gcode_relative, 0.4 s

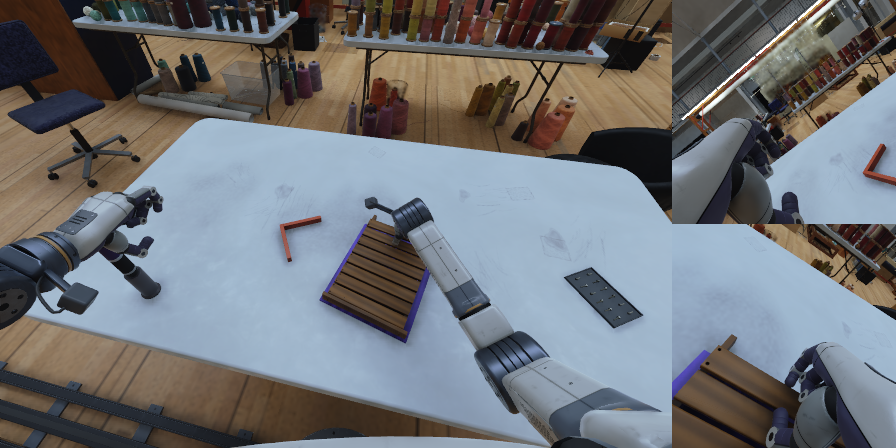R 634 -212 34, 4 8 -100, 87 -50 0, 15, tips 17 26 106, 17 67 108, 6 45 63, -10 43 56, -22 42 51. L 469 300 301, 54 -20 -82, -77 28 -57, 27, tips 16 -18 106, 16 -76 107, 6 -43 75, -10 -40 66, -21 -39 59. Base. Head -3 49. Camera 128 -4 685, 65 -3 -76, -5 -100 0

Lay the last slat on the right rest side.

T1 G91 G1 X-0.1 Y-1.0 Z-0.1 A0.0 B0.0 C0.0 S11.7
T1 M100 (thumb) -0.1 -4.8 1.8
T1 M100 (index) -0.8 4.6 2.1
T1 M100 (middle) 0.0 0.0 1.1
T1 M100 (ring) 0.1 -1.3 1.2
T1 M100 (little) -0.4 -1.0 0.9
